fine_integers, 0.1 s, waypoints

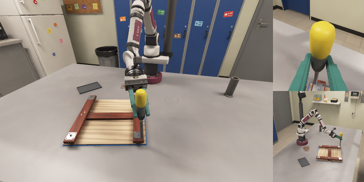R 565 78 159, 78 39 -49, 44 -90 -1, 29. Camera 867 158 434, -81 -26 -52, -29 96 -2
56547,7810,15876,-24603,-5574,-14385,2915

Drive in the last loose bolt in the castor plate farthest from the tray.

56546,7858,15604,-24646,-5551,-14317,0
